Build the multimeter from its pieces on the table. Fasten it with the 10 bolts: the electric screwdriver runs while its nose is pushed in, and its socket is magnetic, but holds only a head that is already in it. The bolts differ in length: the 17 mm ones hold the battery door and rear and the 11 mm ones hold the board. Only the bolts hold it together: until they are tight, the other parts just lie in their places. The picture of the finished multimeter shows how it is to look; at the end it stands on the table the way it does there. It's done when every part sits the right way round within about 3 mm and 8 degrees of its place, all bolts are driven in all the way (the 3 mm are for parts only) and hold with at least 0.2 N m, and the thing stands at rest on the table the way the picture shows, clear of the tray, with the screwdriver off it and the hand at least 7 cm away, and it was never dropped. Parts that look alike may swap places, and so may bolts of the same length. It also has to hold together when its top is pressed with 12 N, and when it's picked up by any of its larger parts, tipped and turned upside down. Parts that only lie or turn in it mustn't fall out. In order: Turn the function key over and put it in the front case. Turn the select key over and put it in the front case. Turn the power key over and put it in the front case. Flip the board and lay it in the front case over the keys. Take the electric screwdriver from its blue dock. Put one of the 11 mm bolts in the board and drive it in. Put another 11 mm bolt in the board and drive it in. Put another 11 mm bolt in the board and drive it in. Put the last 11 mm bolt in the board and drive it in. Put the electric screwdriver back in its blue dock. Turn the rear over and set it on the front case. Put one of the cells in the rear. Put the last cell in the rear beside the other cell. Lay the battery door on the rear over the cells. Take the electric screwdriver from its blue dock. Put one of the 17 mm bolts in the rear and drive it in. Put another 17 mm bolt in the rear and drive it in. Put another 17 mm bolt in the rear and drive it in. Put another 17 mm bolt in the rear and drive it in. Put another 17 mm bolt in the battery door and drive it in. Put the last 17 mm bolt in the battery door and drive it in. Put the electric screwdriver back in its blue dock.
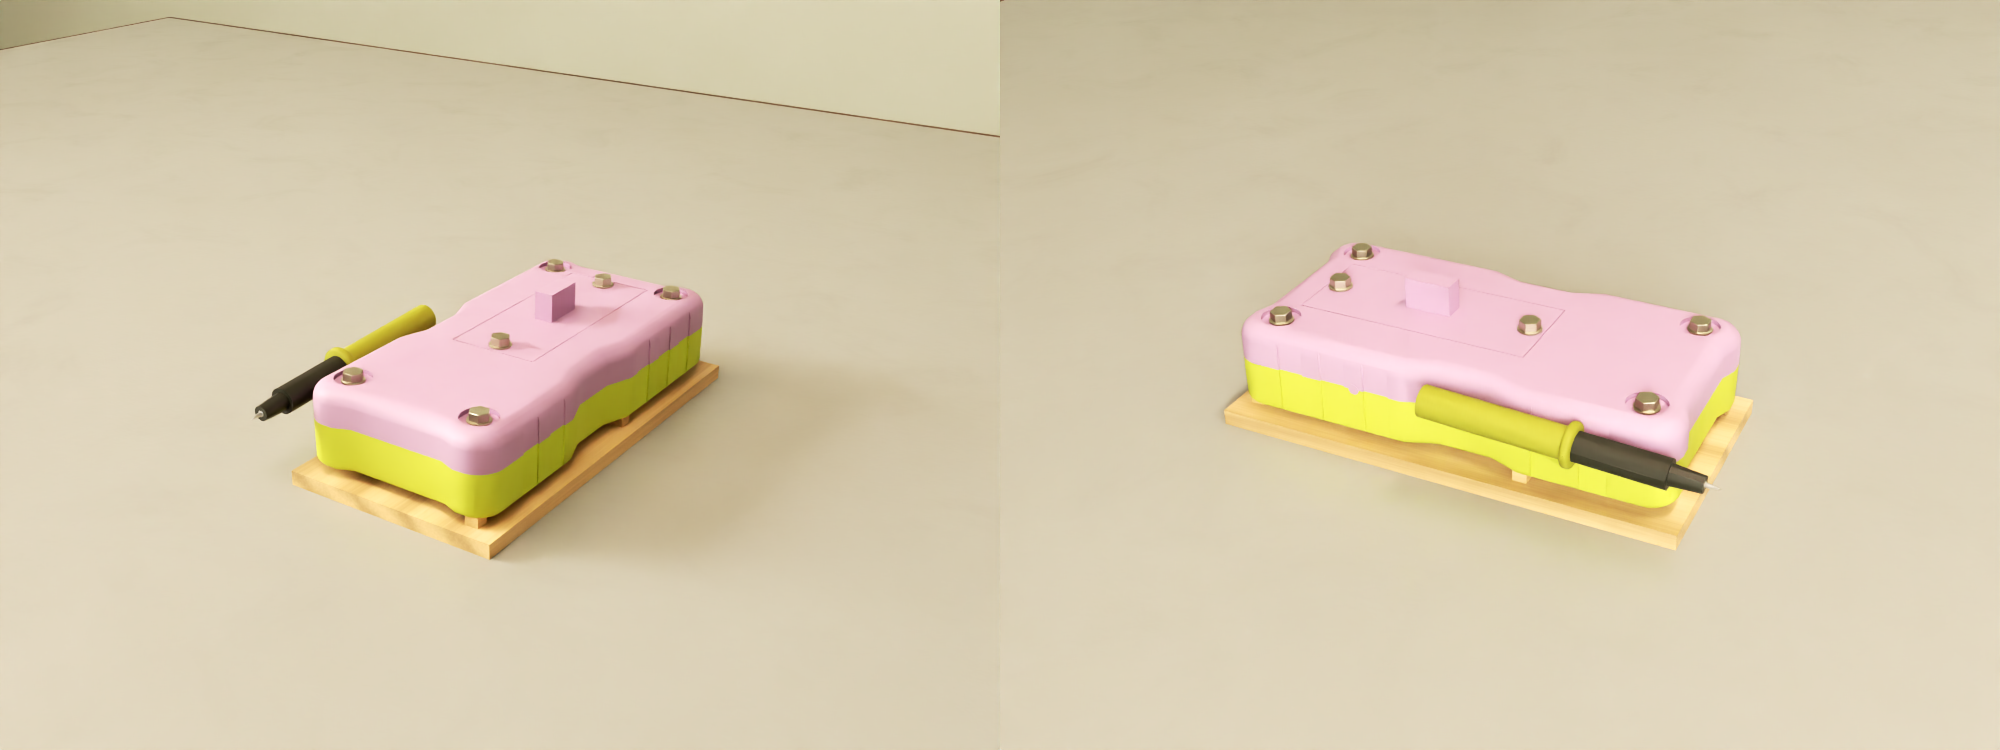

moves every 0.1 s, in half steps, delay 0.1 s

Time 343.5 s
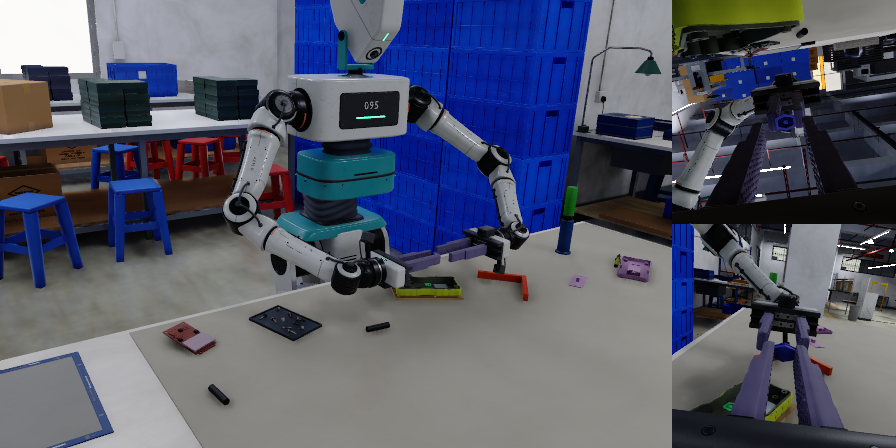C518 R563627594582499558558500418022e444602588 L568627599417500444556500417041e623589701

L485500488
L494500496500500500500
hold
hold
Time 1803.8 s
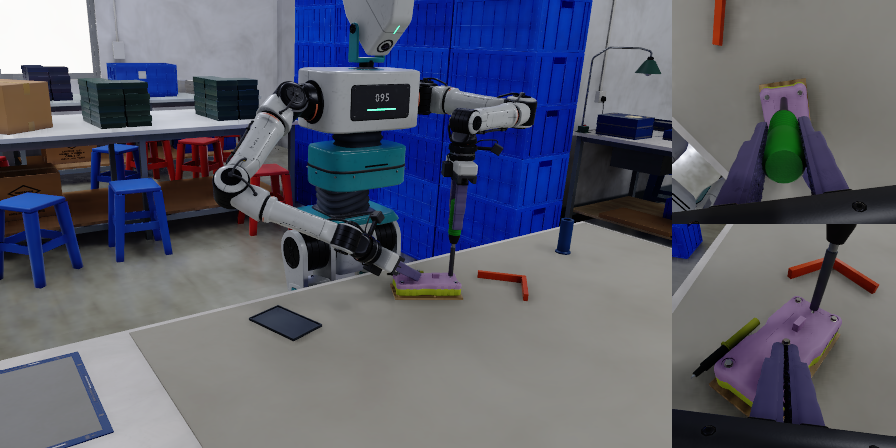C518 R555645605570552548557500418003e438586590 L575614610498600500507500400032e627547666

hold
hold
hold
L502512499
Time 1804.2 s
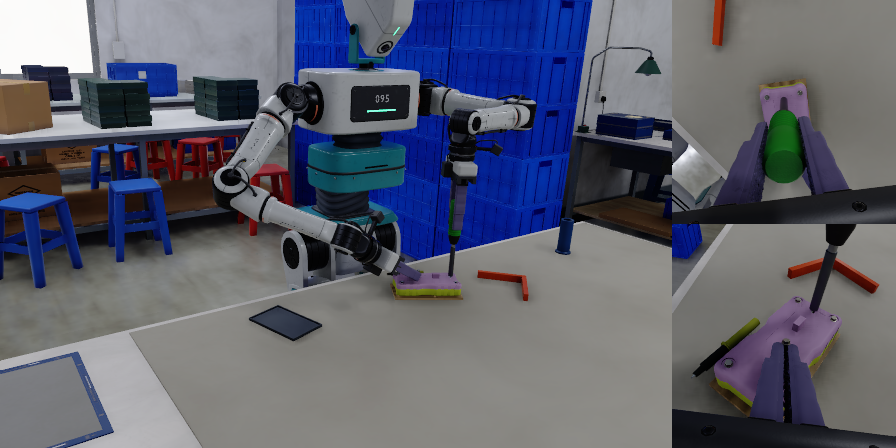C518 R555645605570552548557500418003e438586590 L575614610498600499507500400032e627547666

hold
hold
hold
hold
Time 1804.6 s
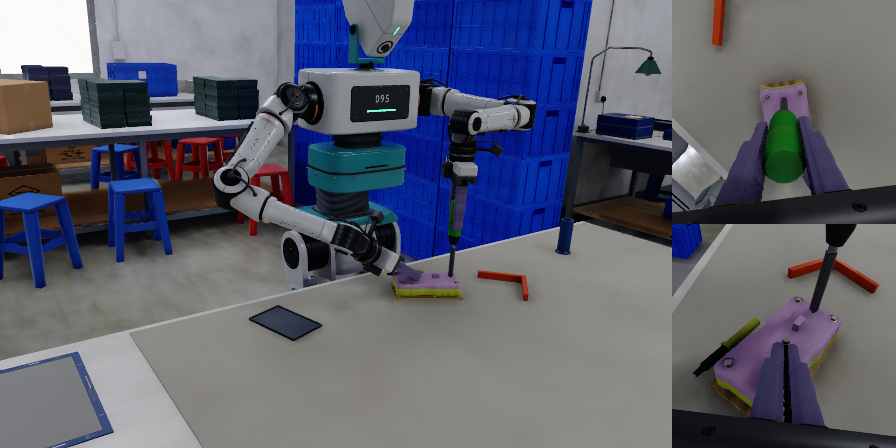C518 R555645605570552548557500418003e438586590 L576615610498600500507500400032e627547666

hold
L500512500
hold
hold
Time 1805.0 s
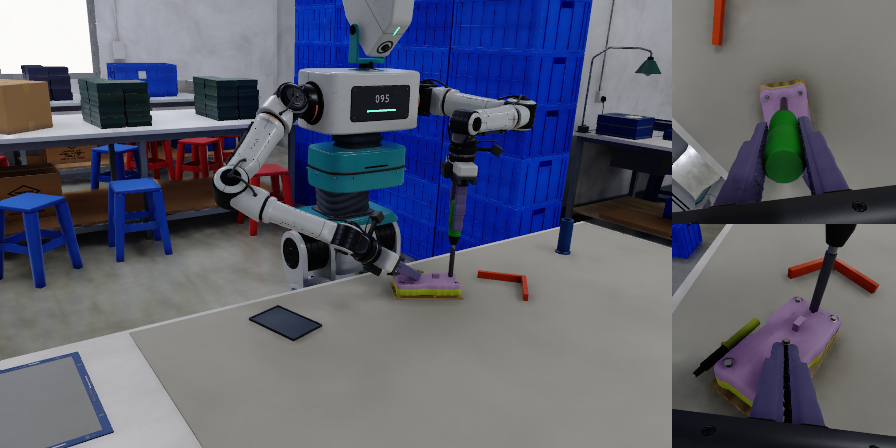C518 R555645605570552548557500418003e438586590 L575615610498600500507500400032e627548666

hold
hold
hold
hold
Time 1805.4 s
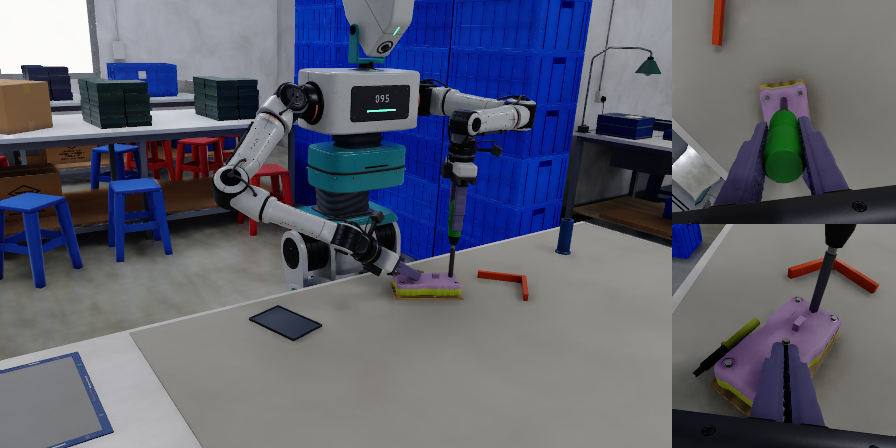C518 R555645605570552548557500418003e438586590 L575615610498600500507500400032e627548666

L502512499
hold
hold
hold
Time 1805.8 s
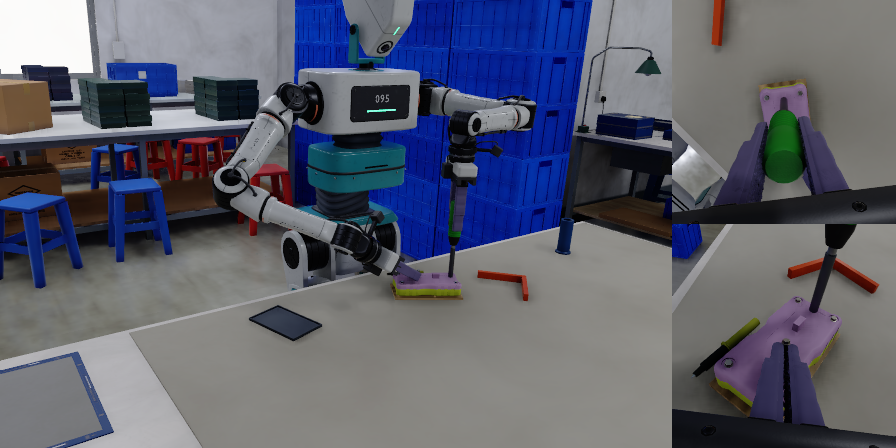C518 R555645605570552548557500418003e438586590 L575615610498600500507500400032e627548666

hold
L500512500
hold
hold
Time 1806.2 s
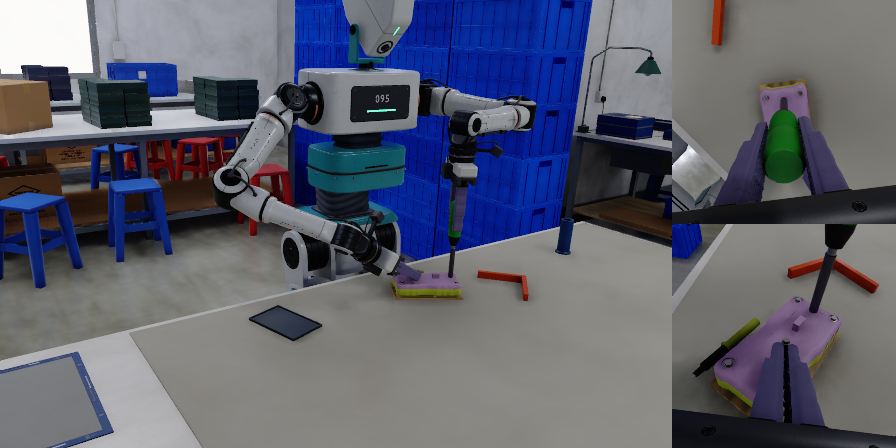C518 R555645605570552548557500418003e438586590 L575615610498600500507500400032e627548666

hold
hold
L502512499
hold
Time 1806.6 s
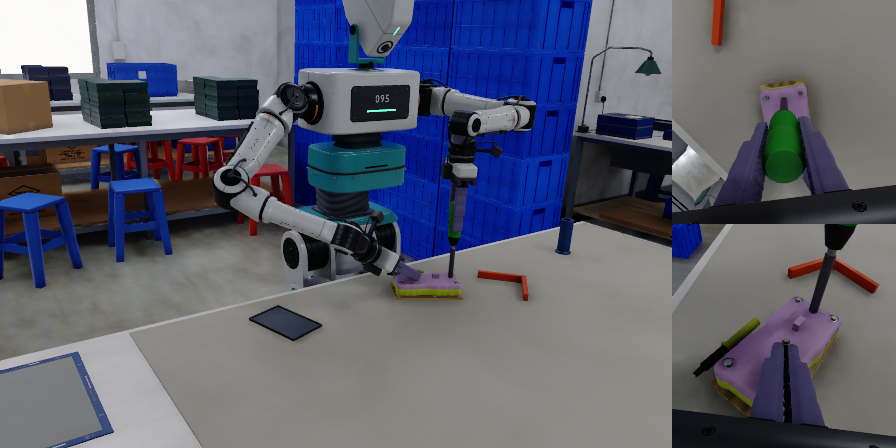C518 R555645605570552548557500418003e438586590 L575615610498600500507500400032e627548666

hold
hold
hold
L500512500
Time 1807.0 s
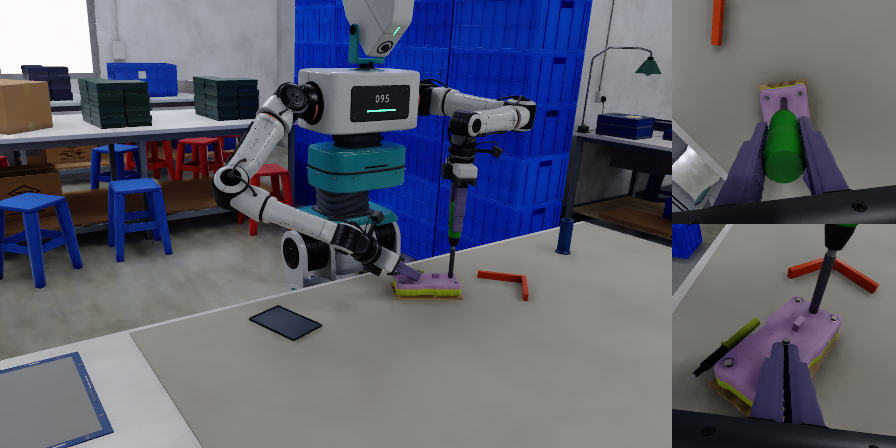C518 R555645605570552548557500418003e438586590 L575616610498600500507500400032e627548666

hold
hold
hold
hold
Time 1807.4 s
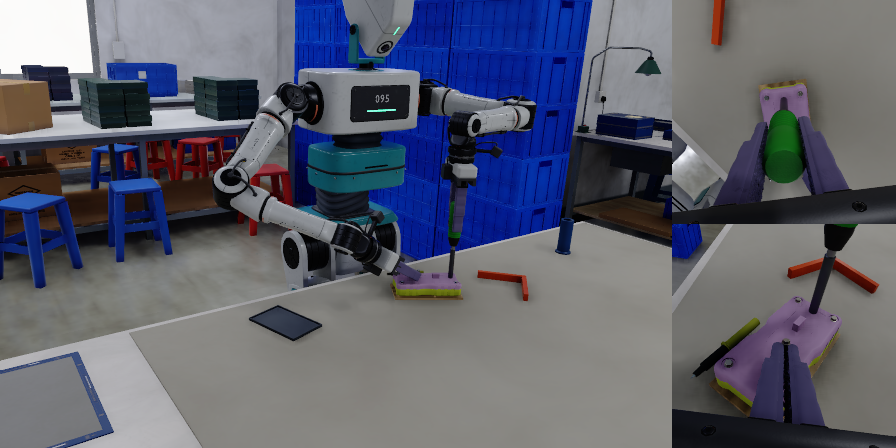C518 R555645605570552548557500418003e438586590 L575616610498600499508500400032e627548666

L502512499
hold
hold
hold
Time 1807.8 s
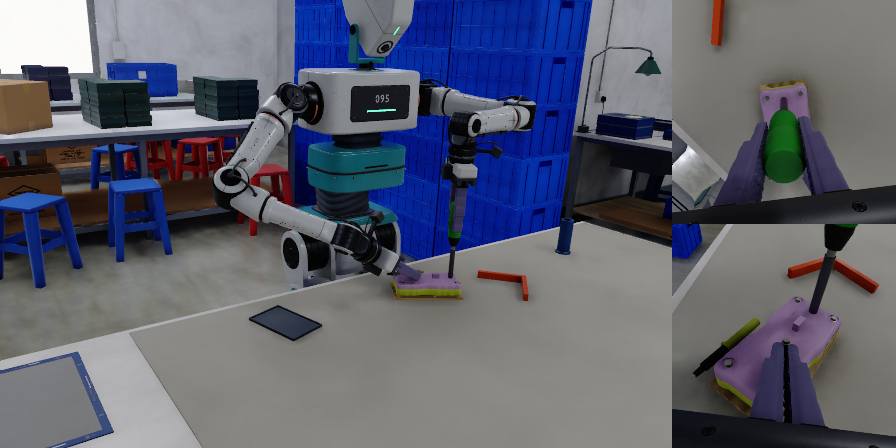C518 R555645605570552548557500418003e438586590 L575616610498600500507500400032e627548666

hold
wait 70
L500510500
L500504500
L502496499
